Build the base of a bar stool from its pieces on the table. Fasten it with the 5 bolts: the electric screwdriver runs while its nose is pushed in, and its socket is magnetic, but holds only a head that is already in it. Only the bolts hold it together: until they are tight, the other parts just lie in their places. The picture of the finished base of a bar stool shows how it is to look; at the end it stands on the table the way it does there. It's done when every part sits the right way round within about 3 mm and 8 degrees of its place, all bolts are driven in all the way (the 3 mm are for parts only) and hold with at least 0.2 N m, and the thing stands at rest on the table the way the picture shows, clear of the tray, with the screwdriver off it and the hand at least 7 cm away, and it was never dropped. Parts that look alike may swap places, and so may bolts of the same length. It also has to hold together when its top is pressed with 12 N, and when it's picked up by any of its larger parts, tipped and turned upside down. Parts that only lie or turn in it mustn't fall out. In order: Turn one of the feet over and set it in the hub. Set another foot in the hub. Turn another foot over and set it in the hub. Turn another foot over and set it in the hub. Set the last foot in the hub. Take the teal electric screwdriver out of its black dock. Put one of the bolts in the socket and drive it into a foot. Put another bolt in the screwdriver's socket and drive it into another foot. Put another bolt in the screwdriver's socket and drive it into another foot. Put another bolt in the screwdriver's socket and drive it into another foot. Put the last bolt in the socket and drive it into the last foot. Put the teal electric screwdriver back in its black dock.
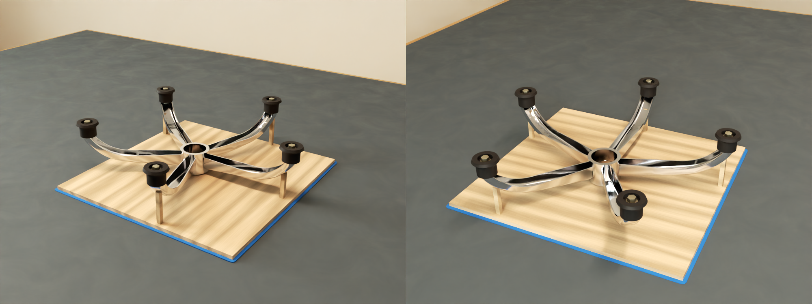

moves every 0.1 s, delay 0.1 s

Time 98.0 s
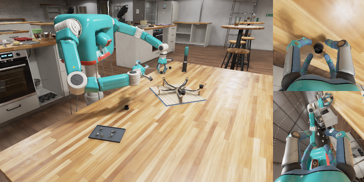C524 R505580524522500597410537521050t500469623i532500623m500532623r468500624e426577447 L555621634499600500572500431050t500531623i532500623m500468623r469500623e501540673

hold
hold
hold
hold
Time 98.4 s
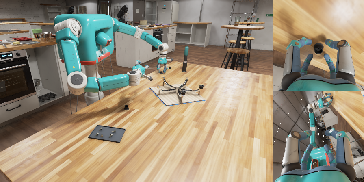C524 R505580524522500597410537521050t500469623i532500623m500532623r468500624e426577447 L555621634499600500572500431050t500531623i532500623m500468623r469500623e501540673

hold
hold
hold
hold
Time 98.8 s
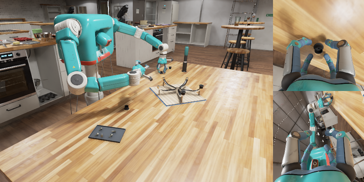C524 R505580524522500597410537521050t500469623i532500623m500532623r468500624e426577447 L555621634499600500572500431050t500531623i532500623m500468623r469500623e501540673

hold
hold
hold
hold
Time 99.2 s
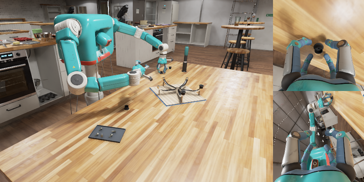C524 R505580524522500597410537521050t500469623i532500623m500532623r468500624e426577447 L555621634499600500572500431050t500531623i532500623m500468623r469500623e501540673

hold
Lt500495500i496500500m500504500r504500500
hold
hold
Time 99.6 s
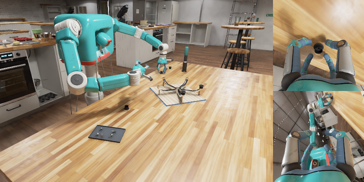C524 R505580524522500597410537521050t500469623i532500623m500532623r468500624e426577447 L555621634499600500572500431046t500529623i531500623m500470623r470500623e501540673

Lt500495500i496500500m500504500r504500500
Lt500495500i496500500
Lm500504500r503500500
Lt500495500i496500500m500504500r504500500
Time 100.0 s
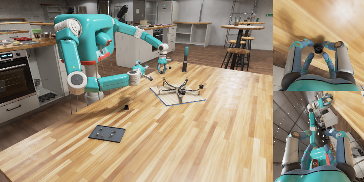C524 R505580524522500597410537521050t500469623i532500623m500532623r468500624e426577447 L555621634499600500572500431036t500523623i526500623m500474623r474500623e501540673

Lt500495500i496500500
Lm500504500r504500500
Lt500495500i496500500m500504500r504500500
Lt500495500i496500500
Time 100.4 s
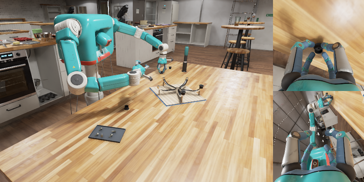C524 R505580524522500597410537521050t500469623i532500623m500532623r468500624e426577447 L555621634499600500572500431027t500518623i522500623m500478623r478500623e501540673

Lm500504500r504500500
Lt500495500i496500500m500504500r504500500
Lt500497500i496500500
L499496500t500501500i496500500m500499500r499500500
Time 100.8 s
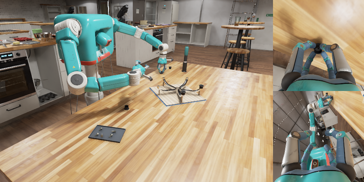C524 R505580524522500597410537521050t500469623i532500623m500532623r468500624e426577447 L555621634499600500572500431020t500514624i518500623m500480623r481500623e501540673

L499492499t500501499i496500500
L498486495498501499500i496500500
R499498500 L494478488495502499500i496500500
L489472481490503499500i495500500
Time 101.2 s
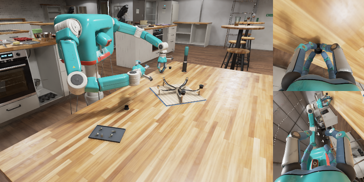C524 R505580524522500597410537521050t500469623i532500623m500532623r468500624e426577447 L554617632500600498572498430022t500515623i514500623m500479623r480500623e500539674

L484471473485504499500i498500499m500502499r502500499
L479473468480506499500t500495498i493500496m500508497r509500497
L476474464476507498500t500491495i487500492m500514493r515500493e486496519
L475477463474508498500t500489495i485500491m500516493r517500492
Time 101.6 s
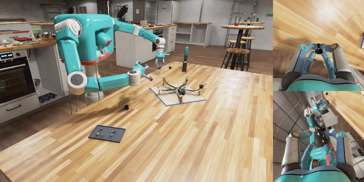C524 R505580524522500598410537521050t500469623i532500623m500532623r468500624e426577447 L547606619501596473566479428019t500513622i512500623m500481622r480500623e497535681

L476479461474508498500t500491495
L478481461474508498500
L479482462474508498500i487500493
L479484462475508498500t500492496r517500492
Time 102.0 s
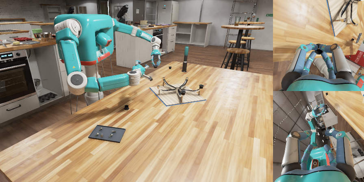C524 R505580524522500597410537521050t500469623i532500623m500532623r468500624e426577447 L537597601499579438556449435017t500512622i511500622m500482622r481500623e491538686

L478486461475508498500m500515493
L478486460475507498500
L479484458474507498500
L478482457474508497500
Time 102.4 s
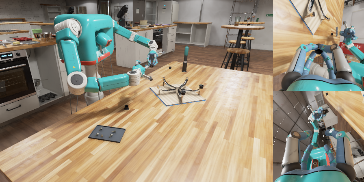C524 R505580524522500597410537521050t500469623i532500623m500532623r468500624e426577447 L527590582492550414548426452017t500512622i511500622m500482622r481500623e487550685

L477483457474508497500
L477485458476507498500
R500498501 L478487458478507498500
R501498505 L481488460482506498500
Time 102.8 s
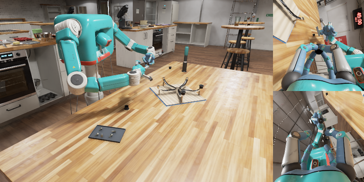C524 R505580524522500597410537521050t500469623i532500623m500532623r468500624e426577447 L518583563483515403540411479016t500512622i511500622m500482622r481500623e482569674

R503498510 L485491464488503499500
R504498517 L488494471493502500500i488499494
R505498526 L492496481
R506498531 L496497489
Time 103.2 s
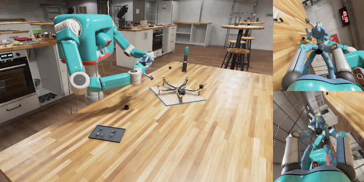C524 R507580530522500597410538521050t500469623i532500623m500532623r468500624e428578449 L511580549478500403539408492016t500512622i511500622m500482622r481500623e480579660

R506498530 Li488499493r517499491
R505497524 L499498500500500499500i488499493r517499491
R504497515 Li488499493m499515492r517499491
R502498509 Li488499494r517499492
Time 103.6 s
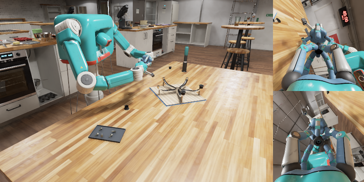C524 R510580542522500598410537521050t500469623i532500623m500532623r468500624e434579454 L511579547478500403538408492016t500512622i511500622m500482622r481500623e481579658

Li488499494m499515493r517499492
L499498500i488499494m499515493r517499492
Li488499493m499515493r517499492
Li488499493m499515493r517499492
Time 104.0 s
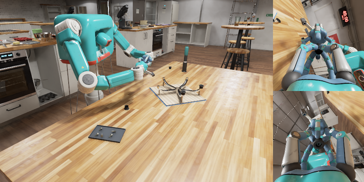C524 R510580543522500597410537521050t500469623i532500623m500532623r468500624e435580455 L511579547478500403538408492016t500512622i511500622m500482622r481500623e481579658

Li488499493m499515492r517499491
Li488499494m499515493r517499492
Li489499494m499515493r517499492
Li489499494m499515493r517499492
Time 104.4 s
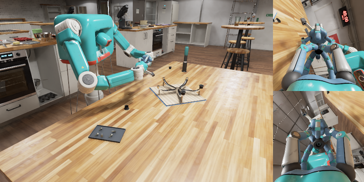C524 R510580543522500597410537521050t500469623i532500623m500532623r468500624e435580455 L511579547478500403538408492016t500512622i511500622m500482622r481500623e481579658

Li488499493m499515492r518499491
Li488499493m499515492r518499491
Li488499493m499515492r517499491
Li489499494m499515493r517499492
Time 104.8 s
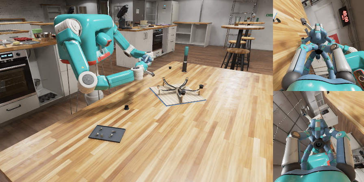C524 R510580543522500597410537521050t500469623i532500623m500532623r468500624e435580455 L511579547478500403538408492016t500512622i511500622m500482622r481500623e481579658

Li489499494m499515493r517499492
Li489499494m499515493r517499491
Li489499494m499515492r517499491
Li489499494m499515492r517499491
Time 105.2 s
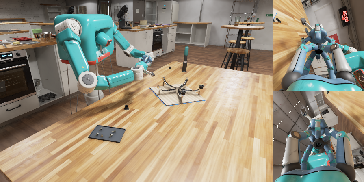C524 R510580543522500597410537521050t500469623i532500623m500532623r468500624e435580455 L511579547478500403538408492016t500512622i511500622m500482622r481500623e481579658

Li489499494m498515492r517499491
Li489499494m498515492r517499491
Li489499494m498515492r517499491
Li489499494m498515492r517499491
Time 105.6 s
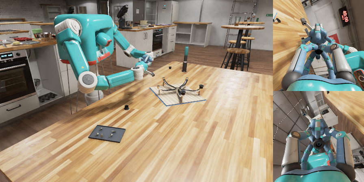C524 R510580543522500597410537521050t500469623i532500623m500532623r468500624e435580455 L511579547478500403538408492016t500512622i511500622m500482622r481500622e481579658

Li489498494m498515492r517499491
Li489498494m498515493r517498491
Li489498494m498515493r517498491
Li489498494m498515492r517498491
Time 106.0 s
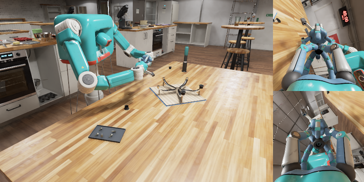C524 R510580543522500597410537521050t500469623i532500623m500532623r468500624e435580455 L511579547478500403538408492016t500512622i511500622m500482622r481500622e481579658

Li489498494m498515492r517498491
R499499499 Li489498494m498515492r517498491
R498499498 Li489498494m498515492r517498491
R498499498 Li489498494m498515492r517498491
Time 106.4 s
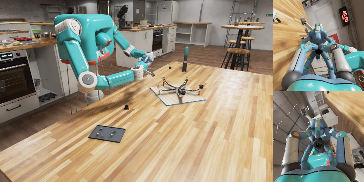C524 R510580543522500597410537521050t500469623i532500623m500532623r468500624e435580455 L511579547478500403538408492016t500512622i511500622m500482622r481500622e481579658

Lt500493496i489498494m498515492r517498491
R499498499 Li489498494m498515492r517498491
Rt500506500i495500500m500495500r507500500 Li489498494m498515492r517498491
Li489498494m498515492r518498491
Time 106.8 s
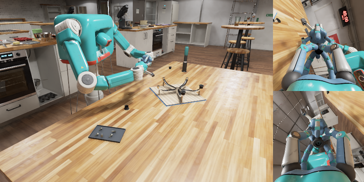C524 R510580542522500597410537521049t500469623i532500623m500532623r468500624e435580455 L511579547478500403538408492016t500512622i511500622m500482622r481500622e481579658

Rt500506500i495500500m500495500 Li489498494m498515492r518498491
Rt500506500i495500500m500495500r507500499 Li490498494m498515492r518498491
Rt500506500i495500500m500495500r507500500 Li490498494m498515492r518498491
Rt500506500i495500500m500495500 Li489498494m498515492r518498491
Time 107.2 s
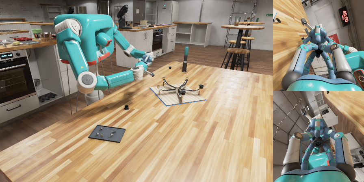C524 R510580542522500597410537521036t500477624i526500623m500526623r476500624e435580455 L511579547478500403538408492016t500512622i511500622m500482622r481500622e481579658

Rt500506500i495500500m500494500r506500500 Li489498495m498515493r518498491
Rt500506500i495500500m500494500r507500500 Li489498495m498515493r518498491
Rt500506500i495500500m500494500r502500499 Li489498495m498515493r518498491
Rt500506500i494500500m500499500 Li489498494m498515492r518498491
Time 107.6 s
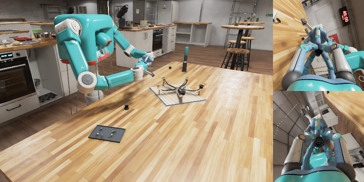C524 R510580542522500597410537521023t500484624i521500623m500520624r481500625e435580455 L511579547478500403538408491017t500512622i511500622m500482622r481500622e481579658

Rt500501499i494500500m500499499 Li489498494m498515492r518498491
Ri494500500 Li489498494m498515492r518498491
Ri494500500 Li489498494m498515492r517498491
Rt500502499i498500499m500498499r502500499 Li489498494m498515492r517498491
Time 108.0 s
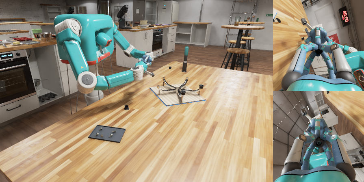C524 R510580542522500597410538521023t500484624i515500624m500521624r480500624e435580455 L511579547478500403538408491017t500512622i511500622m500482622r481500622e481579658

Rt500506498i493500496m500492497r508500497 Li489498494m498515492r518498491
Rt500511495i487500492m500486493r514500493 Li490498494m498515492r518498491
Rt500513494i483500490m500482491r518500491 Li490498494m498515492r518498491
Li490498494m498515492r518498491
Li490498495m498515492r518498491
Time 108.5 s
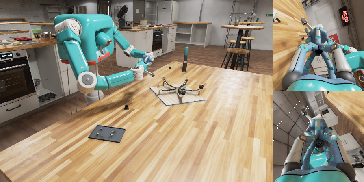C524 R510580542522500597410538521019t500487623i513500623m500519623r482500623e435580455 L511579547478500403538408491017t500512622i511500622m500482622r481500622e481579658

Ri485500492 Li490498495m498515492r518498491
Li490498495m498515492r518498491
Li490498495m498515492r518498491
Rm500483492 Li490498495m498515492r518498491
Li490498496m498515493r518498491
Li490498496m498515493r518498491
Li490498495m498515492r518498491
Li490498495m498515492r518498491
Li490498495m498515492r518498491
Ri486501492r517501492 Li490498495m498515493r518498491
Rt500511494i486501492r517501492 Li490498495m498515493r518498491
Ri486501493r517501492 Li490498495m497515493r518498491
Ri486501493r517501492 Li491498495m497515492r518498491
Ri486501493r517501492 Li491498495m497515492r518498491
Ri486501492r516501491 Li491498495m497515492r518498490
Ri486501492r517501491 Li491498495m497515492r518498490
Ri486501493r517501492 Li491498495m497515492r518498490
Ri486501493r516501492 Li491498496m497515492r518498491
Ri486501493r516501492 Li491498496m497515492r518498491
Ri486501493r517501492 Li491498496m497515492r518498491
Ri486501493r517501492 Li490498495m497515492r518498491
Ri486501492r517501491 Li490498495m497515492r518498490
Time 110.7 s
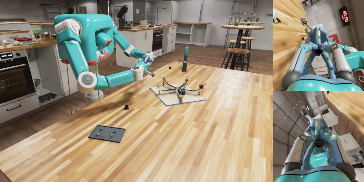C524 R510580542522500597410538521019t500487623i513500623m500519623r482500623e435580455 L511579547478500403538408491017t500512622i511500622m500482622r481500622e481579658

Ri486501492r517501491 Li491498495m497515492r518498490
Ri486502493r517502491 Li491498495m497515492r518498491
Ri486502493m501482492r517502491 Li491498496m497515492r518498491
Ri486502493m501482492r517502491 Lt500496498i495499498m499508496r509499496
Ri486502492m501482491r517502491 Lt500500501i500500501m500501500r501500500
Ri486502493m501482491r517502491 Lt500502500i501500500m500499500r499500500
Ri486502493m501483491r517502491 Lt500503500i503500500m500497500r498500500
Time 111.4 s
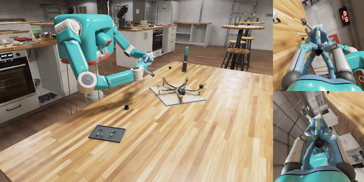C524 R510580542522500597410538521018t500487623i513500623m500519623r483500623e435580455 L511579547478500403538408491018t500513622i511500622m500482622r480500623e481579658

Ri486502493m501483491r517502491 Lt500504499i504500499m500496499r497500499
Ri486502493m501483492r517502492 Lt500509500i513500500m500492500r492500500
Ri486502493m501483492r516502492 Lt500515501i521500501m500486501r487500501
Ri486502493m501483492r517502492 Lt500513501i519500501m500490501r490500501
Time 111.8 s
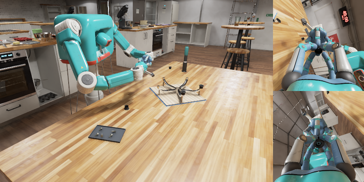C524 R510580542522500597410537521018t500488622i513500623m500519623r483500623e435580455 L511579547478500402538408492027t500518622i516500622m500478622r477500622e481579658

Ri486502493m501483491r517502491 Li510500501m500495501r496500501
Ri487502493m501482491r517502491 Lt500504500r499500500
Ri487503493m501482491r517503491
Ri487503493m501482491r517503491
Ri487503493m501482491r517503491 L500499502
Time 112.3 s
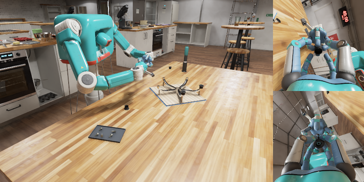C524 R510580542522500597410537521018t500488622i513500623m500519623r483500623e435580455 L511579547478500403538408492050t500531623i532500623m500469623r468500623e481579658

Ri487503493m501482491r517503491 L501499505
R499498499i487503493m501482491r517503491 L502498513500500501500
R498499495t500509495i487503493m501482491r517503491 L503498523500500502500
R499501488498500500500i487503493m501482491r517503491 L505498528501500505500
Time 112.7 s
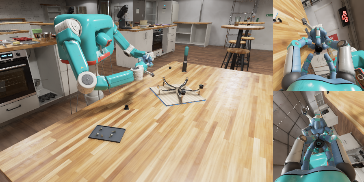C524 R510580542522500597410537521018t500488622i513500623m500519623r483500623e435580455 L512579550478500403538408491050t500532623i532500623m500469623r468500623e480579660

R500502480495499500500i487503493m501482491r517503491 L506498530503500511500
R504503475490497499500i487503493m501482491r517503491 L505498525504500517500
R508504474484495499500i487503493m501482491r517503491 L503498518505500522500
R511505477477493499500i487503493m501482491r517503491 L501499512506501526500
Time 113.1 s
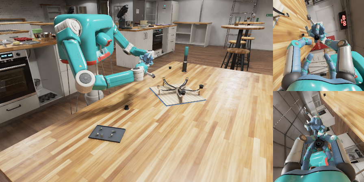C524 R510582534520508598409539516018t500488622i513500623m500519623r483500623e435576450 L514579562478500402553416488050t500532623i532500623m500469623r468500623e478576668

R514506482472491498500i487503493m501482490r517503491 L500499507506501528500
R515505486469491498500i487503493m501482490r517503491 L500498503506500527500
R515504488468491498500i487503493m501482490r517503491 L500498502506500523500
R514504489468491498500i487503493m501482491r517503491 L500498502504500517500
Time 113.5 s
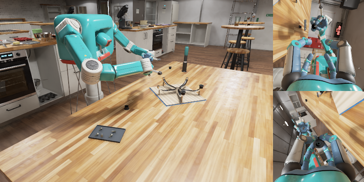C524 R516586525509545589410542488017t500488622i513500623m500519623r483500623e448558443 L515579565478500403582445481050t500532623i532500623m500469623r468500623e480572672

R513506490468491498500i487503493m501482491r517503491 L500498501502500511500
R512507492468491498500i487504494m501482491r517503492 L500499500501500506500
R512508493468491497500i487504494m501482491r517504492
R512509494469490497500t500508496i487504493m501482491r517504491
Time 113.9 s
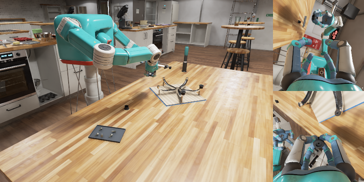C524 R522590520501581558415532457017t500488622i513500623m500519623r483500623e463542447 L515579566478500403590463479050t500532623i532500623m500469623r468500623e481570673

R511510494469491498500i487504493m501482491r517504491
R510511495472492498500i487504493m502482491r517504491
R508513496477493498500i487504494m502482491r517504491
R505512497484496499500i487504494m502482491r517504491
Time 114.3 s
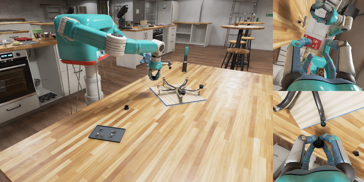C524 R527596516499599516424510436017t500488622i513500623m500519623r483500623e474532460 L515579566478500403591463479050t500532623i532500623m500469623r468500623e481570673

R502509499491498499500i487504494m502482491r517504491
R500506500496499499500i487504493m502482491r517504491
Ri487504493m502482491r517504491
Ri487504493m502482490r517504491
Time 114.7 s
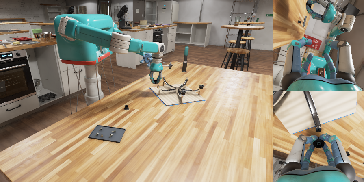C524 R529601515500600500426500432017t500488622i513500623m500519623r483500623e478532466 L515579566478500403590463479050t500532623i532500623m500469623r468500623e481570673

Ri487504493m502482490r517504491
Ri487504493m502482490r517504491
Ri487504493m502482491r517504491
Ri487504493m502482491r517504491
